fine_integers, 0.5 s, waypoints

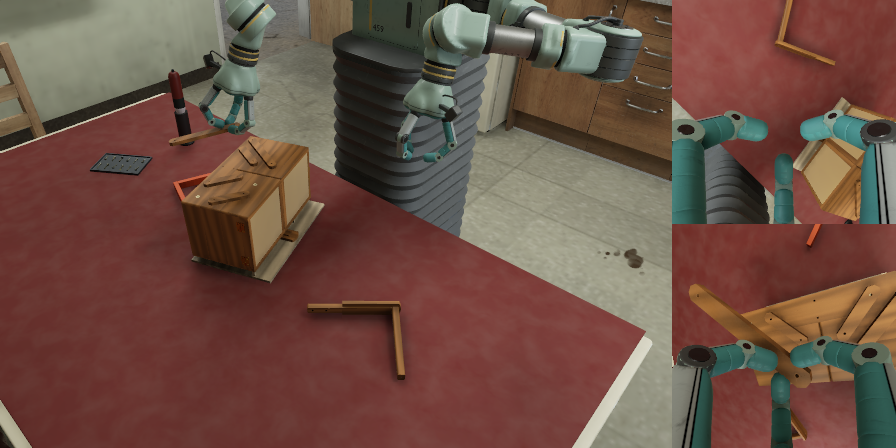R 615 -34 287, 29 -14 -95, -85 40 -33, 17, tips 0 -15 129, 16 6 131, -16 5 131. L 448 332 290, 32 -1 -95, 95 -1 32, 34, tips 0 25 133, 22 -12 132, -22 -13 133. Base. Camera 1216 848 835, -58 -54 -61, -68 73 -1
61508,-3398,28693,-15697,24801,-4138,1667,0,-1521,12948,1602,577,13087,-1584,548,13065,44765,33183,28987,20565,20331,3225,3408,0,2502,13270,2157,-1206,13220,-2192,-1281,13313,0,0,0

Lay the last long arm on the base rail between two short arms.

61494,-3425,28712,-15691,24800,-4142,181,0,-1513,12951,974,561,12767,-880,487,12724,44745,33155,29009,20572,20329,3241,3436,0,2543,13265,2169,-1205,13212,-2172,-1261,13299,-30,2317,12
